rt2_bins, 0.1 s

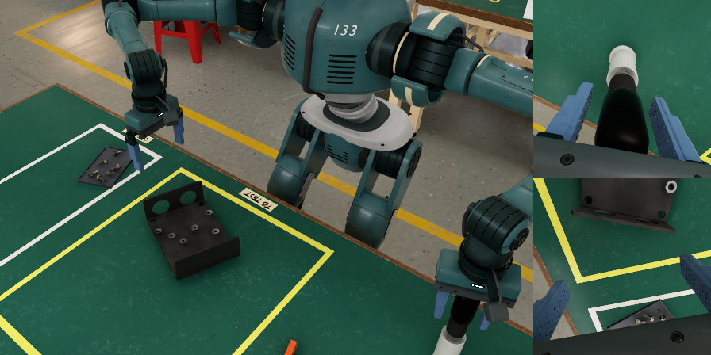R 401 -218 161, 0 0 -100, 100 0 0, 110. L 399 472 156, -1 0 -100, 33 -94 0, 58. Base. Camera 964 535 867, -59 -47 -65, -62 79 -1

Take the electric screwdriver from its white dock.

0 128 128 128 128 128 128 0 128 128 128 127 129 128 214 128 128 128
